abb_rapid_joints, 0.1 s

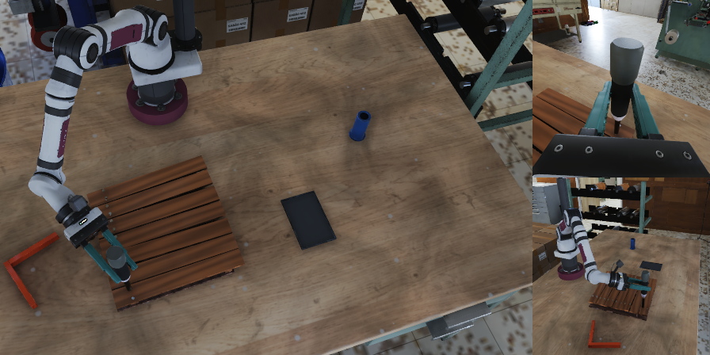R joints 39 53 89 77 73 20, 558 -182 174, 85 44 -30, 46 -89 -1, 29. Camera 1003 -117 1210, -47 24 -85, 32 94 8
MoveAbsJ [39.3,52.9,88.8,76.8,72.9,20.1], vmax, fine, tool0;
g_MoveTo 29.5;

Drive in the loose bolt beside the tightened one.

MoveAbsJ [39.2,53.2,88.9,77.0,72.4,19.6], vmax, fine, tool0;
g_MoveTo 0.0;
